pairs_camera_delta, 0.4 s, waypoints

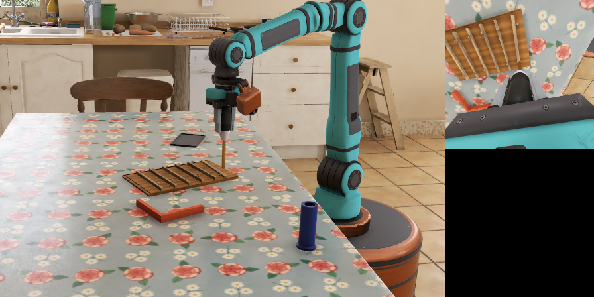R 5 -65 1794, -3 95 30, 83 -14 54, 36. Base. Camera 1395, 3 -95 -30

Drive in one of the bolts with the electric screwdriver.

position x=-1 y=-8 z=-2 rotation rx=+0.6 ry=+0.0 rz=-0.3 grip=-10 | base forward=+0 left=+0 turn_left=+0.0
